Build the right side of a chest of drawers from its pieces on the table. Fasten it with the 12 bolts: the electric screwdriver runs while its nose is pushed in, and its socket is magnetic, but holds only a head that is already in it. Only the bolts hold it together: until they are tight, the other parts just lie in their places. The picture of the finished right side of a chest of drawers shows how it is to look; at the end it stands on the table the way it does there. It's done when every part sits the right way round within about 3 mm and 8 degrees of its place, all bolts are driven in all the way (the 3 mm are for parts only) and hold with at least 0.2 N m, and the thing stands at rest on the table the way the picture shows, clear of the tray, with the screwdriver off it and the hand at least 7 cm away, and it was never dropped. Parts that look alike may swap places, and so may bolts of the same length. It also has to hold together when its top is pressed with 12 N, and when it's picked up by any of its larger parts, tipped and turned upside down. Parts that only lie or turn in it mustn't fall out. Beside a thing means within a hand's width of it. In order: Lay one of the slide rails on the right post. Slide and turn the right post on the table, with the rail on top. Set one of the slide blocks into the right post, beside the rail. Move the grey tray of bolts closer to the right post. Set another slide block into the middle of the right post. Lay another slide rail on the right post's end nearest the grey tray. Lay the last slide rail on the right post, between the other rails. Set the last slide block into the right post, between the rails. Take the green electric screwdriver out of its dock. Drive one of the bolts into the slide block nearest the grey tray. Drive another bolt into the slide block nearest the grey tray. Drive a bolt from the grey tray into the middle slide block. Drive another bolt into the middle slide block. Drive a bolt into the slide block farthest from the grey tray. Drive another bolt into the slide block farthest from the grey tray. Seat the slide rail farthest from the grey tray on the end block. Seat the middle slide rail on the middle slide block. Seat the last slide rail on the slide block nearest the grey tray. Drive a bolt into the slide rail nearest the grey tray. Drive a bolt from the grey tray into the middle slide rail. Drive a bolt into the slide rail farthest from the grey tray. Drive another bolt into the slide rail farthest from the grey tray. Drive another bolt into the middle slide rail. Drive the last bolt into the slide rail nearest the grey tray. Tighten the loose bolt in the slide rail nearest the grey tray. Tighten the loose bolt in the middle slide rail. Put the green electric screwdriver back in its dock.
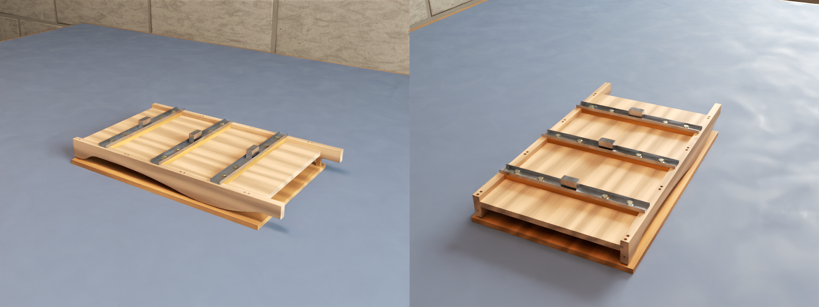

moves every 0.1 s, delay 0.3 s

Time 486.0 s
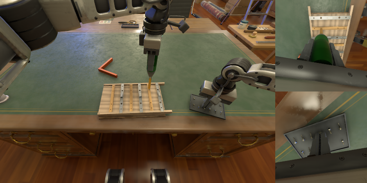C551 R579614321500600500410500543001e623541268 L514571340501600500481500402037e450520306 E500550

R500501500 L498499500
R500499500e500496501 L499498499
R500495500 L501499498
R500489500 L501499499
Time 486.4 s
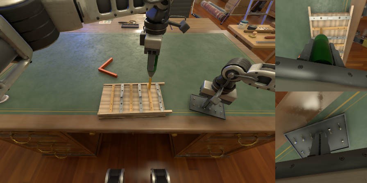C551 R578614321500600500410500543001e623541268 L514571341500600499480500402037e451520306 E500550

R500486500 L501500501
R499487500 L500500502
R500490500 L498499501
R500494500 L498499499
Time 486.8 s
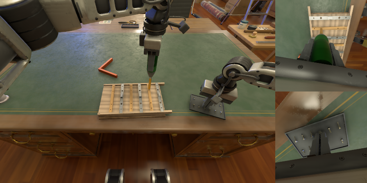C551 R578612321500600500410500543001e623539268 L514571340500600500481500402037e451520306 E500550

L500499497
R500500500 L502499498
L503500501
L502500501
